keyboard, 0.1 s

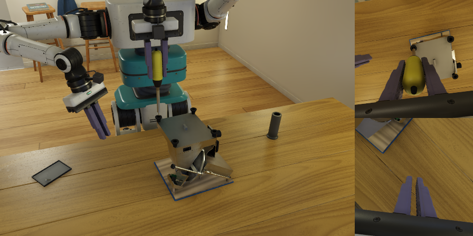R -237 566 800, 29 95 -8, -56 10 -82, 9. L -63 385 877, 1 100 0, 95 0 31, 34. Base. Camera 753, 0 53 85, 100 0 0

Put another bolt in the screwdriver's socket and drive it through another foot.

R> a12 f7 s1 i2 e8 j2 L> x10
